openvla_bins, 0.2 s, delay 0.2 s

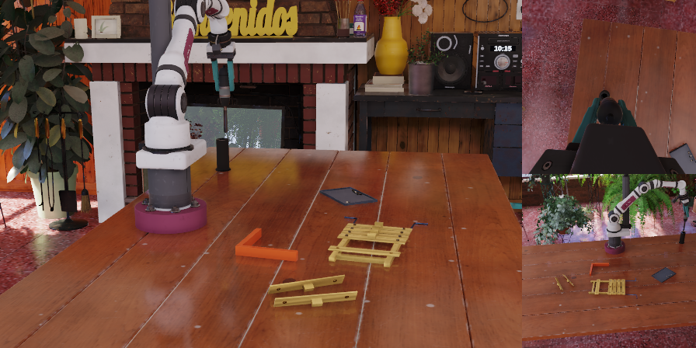R -110 -267 2253, 7 86 51, 98 2 -18, 33. Camera 514, -1 -97 -23

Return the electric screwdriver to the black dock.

127 141 132 128 128 128 0
